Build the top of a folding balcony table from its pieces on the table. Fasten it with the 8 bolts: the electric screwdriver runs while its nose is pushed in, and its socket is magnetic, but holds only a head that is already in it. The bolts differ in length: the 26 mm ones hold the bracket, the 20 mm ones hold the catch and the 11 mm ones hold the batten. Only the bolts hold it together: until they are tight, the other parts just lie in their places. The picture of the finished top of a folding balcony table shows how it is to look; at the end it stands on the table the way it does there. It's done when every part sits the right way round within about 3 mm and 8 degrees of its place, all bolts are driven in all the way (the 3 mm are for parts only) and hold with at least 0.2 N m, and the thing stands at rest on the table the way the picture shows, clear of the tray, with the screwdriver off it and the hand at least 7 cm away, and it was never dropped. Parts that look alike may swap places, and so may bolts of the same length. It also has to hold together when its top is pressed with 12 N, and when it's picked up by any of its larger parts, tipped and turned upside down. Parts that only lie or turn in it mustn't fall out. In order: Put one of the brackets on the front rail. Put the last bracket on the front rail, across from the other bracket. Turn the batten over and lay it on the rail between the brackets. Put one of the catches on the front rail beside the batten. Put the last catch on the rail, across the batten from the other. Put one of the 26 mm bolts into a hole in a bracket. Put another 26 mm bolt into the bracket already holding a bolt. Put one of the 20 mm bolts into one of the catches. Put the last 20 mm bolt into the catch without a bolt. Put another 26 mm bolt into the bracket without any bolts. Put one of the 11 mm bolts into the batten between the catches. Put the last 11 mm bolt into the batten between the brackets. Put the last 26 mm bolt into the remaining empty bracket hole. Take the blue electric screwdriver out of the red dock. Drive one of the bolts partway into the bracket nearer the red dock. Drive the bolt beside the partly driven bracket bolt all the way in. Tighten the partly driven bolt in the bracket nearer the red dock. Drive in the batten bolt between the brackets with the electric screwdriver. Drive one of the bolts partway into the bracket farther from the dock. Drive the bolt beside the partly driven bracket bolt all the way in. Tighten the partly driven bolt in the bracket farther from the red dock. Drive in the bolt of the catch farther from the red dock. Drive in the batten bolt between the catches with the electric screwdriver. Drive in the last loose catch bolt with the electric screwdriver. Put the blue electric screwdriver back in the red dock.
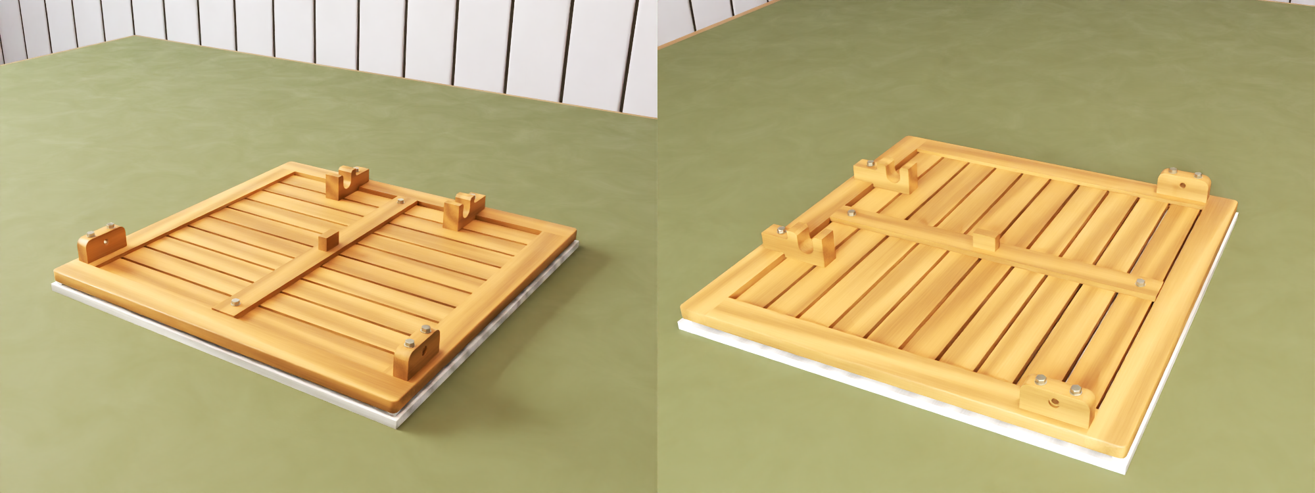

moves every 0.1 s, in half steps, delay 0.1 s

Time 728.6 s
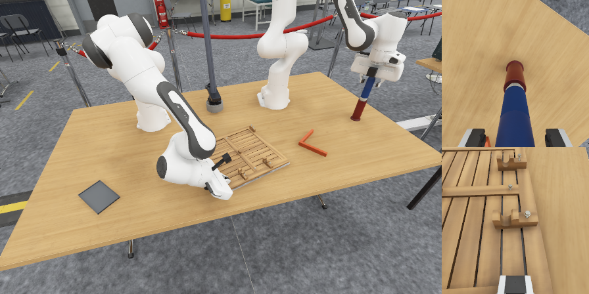C541 R496669397571563532542499409000e414548442 L669626501500600500568500427056e588512561

R500508502
R498510502
R498510502
R498512502
hold
L500500500500500500460
L500500500500500500460
L500500500500500500460
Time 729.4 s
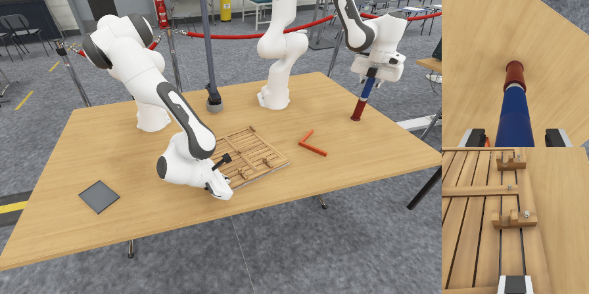C541 R496669397571563532542499409000e414548442 L669627501500600500568500427056e588512560

L500500500500500500460
L500500500500500500467
hold
hold
hold
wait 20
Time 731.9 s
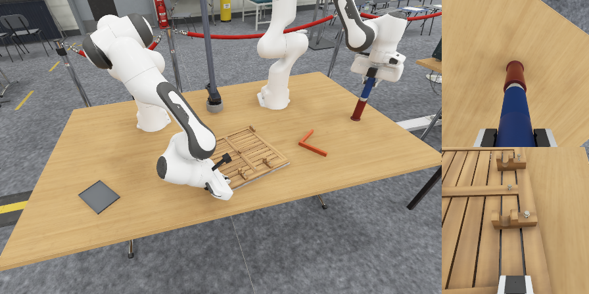C541 R496669397571563532542499409000e414548442 L669627501500600500568500427033e588512560

hold
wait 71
L500494500
L500484498
L500466500
R498514504 L500446500
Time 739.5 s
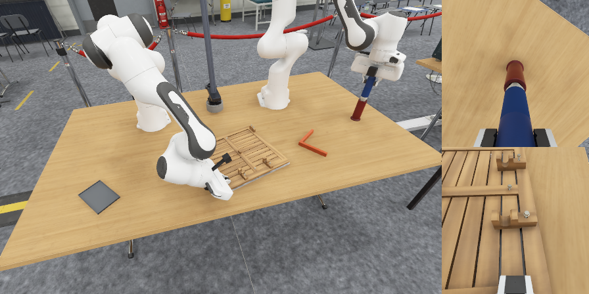C541 R496669397571563532542499409000e414548442 L668625501500600500568500427033e588512562

L500432500
L500424498
R498516504 L498420500
L500416500
R498516504 L494422501
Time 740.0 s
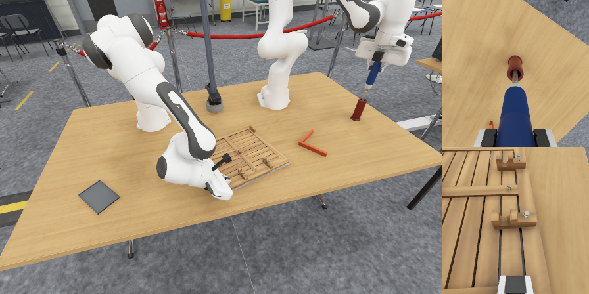C541 R496669397571563532542498409000e414548442 L668607502501600500568500427033e583514573

L482434498500498502500
L459454494500496500500
L429478489500494500500
L406496485500494500500e469522553
L398504484500494502500
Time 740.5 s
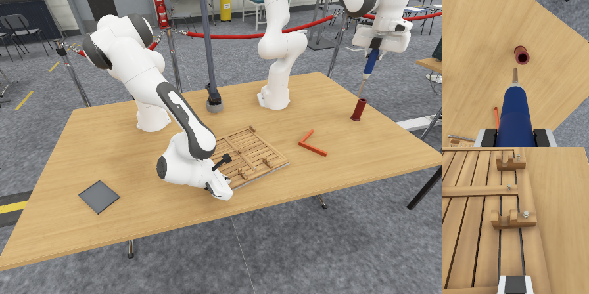C541 R496669397571563532542498409000e414548442 L657595500501600500571499430033e576517583

L398506482500494502500
L398508484500492502500
L398510486500492502500
L396510486500492502500
L394510484500494502500
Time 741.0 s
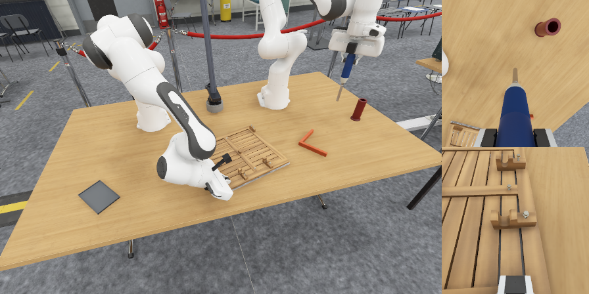C541 R496669397571563532542498409000e414548442 L631597497501600500576499435033e568524595

L396508484500494502500
L396508482498494502500
L395508478498492502500
L393506479500492502500
L394504481500492502500
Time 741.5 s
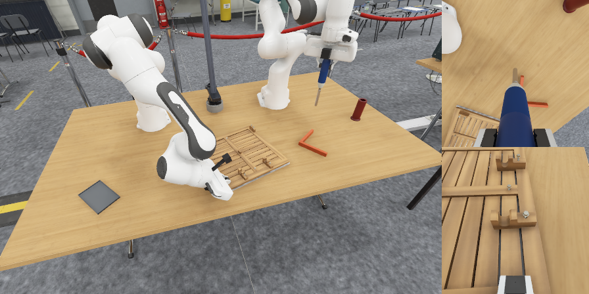C541 R496669397571563532542498409000e414548442 L604600492501600500580499441033e564531604

L394506483498494502500
L396506484498494504500
L394508484500494504500
L392506483500492502500
L388508483500492502500
